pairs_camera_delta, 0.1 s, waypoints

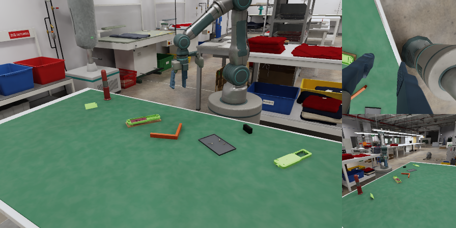R 70 -167 1390, 5 89 45, 92 -22 33, 59. Base. Camera 588, -2 -90 -43

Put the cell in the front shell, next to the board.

position x=+59 y=+11 z=-25 rotation rx=+5.2 ry=-12.3 rz=-2.9 | base forward=+0 left=+1 turn_left=+0.0
